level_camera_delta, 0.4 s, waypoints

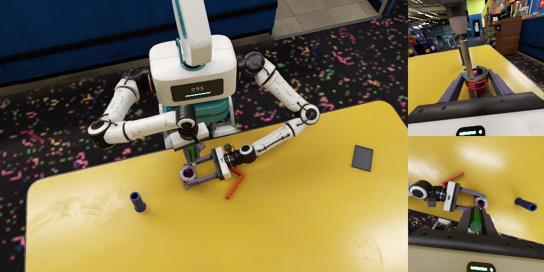R -99 1160 659, 0 100 0, -93 1 -37, 28. L -128 1317 665, -95 22 -22, -23 0 97, 72. Base. Camera 1379, -4 84 54, 100 5 0

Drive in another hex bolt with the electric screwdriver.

R500505500499500500490 L500500500500500500494 B500500500
